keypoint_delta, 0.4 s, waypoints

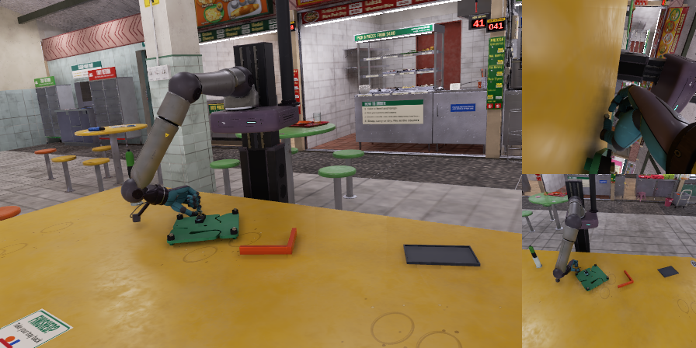R -239 413 1313, 82 57 -7, 15 -9 99, 7, tips 17 32 106, 18 63 108, 6 43 74, -10 40 66, -21 39 60. Base. Camera 421, -2 22 98, 100 8 0

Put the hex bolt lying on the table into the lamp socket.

R501505501t499500500i500500499m500501500r500500500l500500500 B500500500
